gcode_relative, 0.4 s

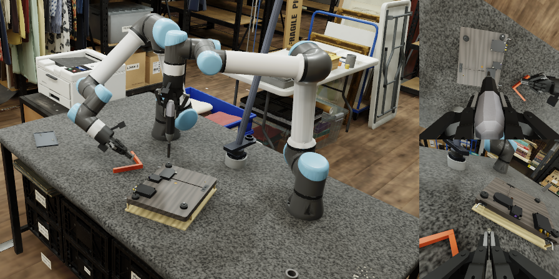R 451 -222 101, -42 73 -53, 69 64 34, 2. L 408 -22 359, 2 1 -100, 50 -87 0, 32. Camera 1482 1122 1032, -67 -59 -44, -69 72 9

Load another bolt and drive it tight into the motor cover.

T1 G91 G1 X-12.4 Y88.7 Z10.2 A2.5 B14.5 C-4.4 S0.5
T2 G91 G1 X0.0 Y0.1 Z0.0 A0.0 B0.0 C0.0 S22.4
